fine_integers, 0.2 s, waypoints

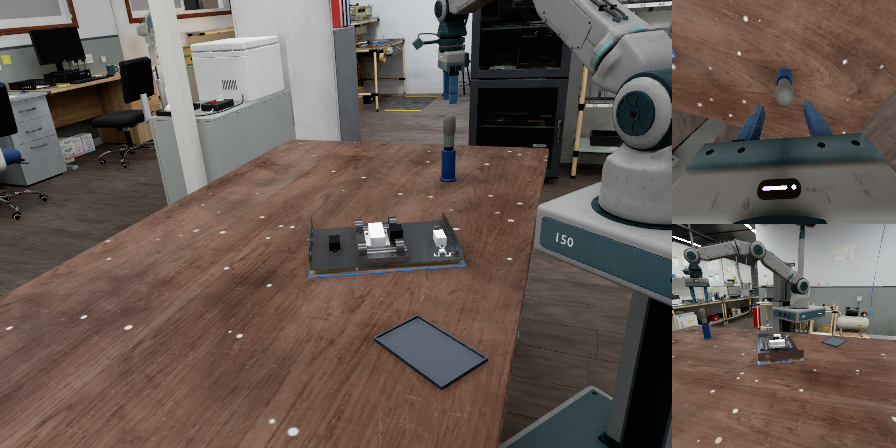R -120 -648 237, 0 0 -100, -51 -86 0, 56. Base. Camera 864 394 497, -45 -80 -40, -85 52 -7
-11973,-64765,23713,30307,-8268,57,5604,0,0,0

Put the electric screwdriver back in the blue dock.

done
